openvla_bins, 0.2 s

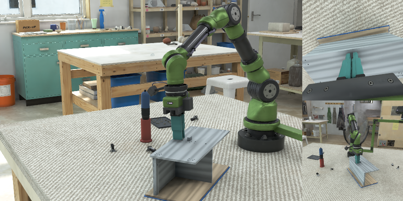R 83 103 1294, 7 98 18, 45 -19 87, 6. Camera 540, -2 -97 -23

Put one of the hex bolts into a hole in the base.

128 130 128 128 128 128 1
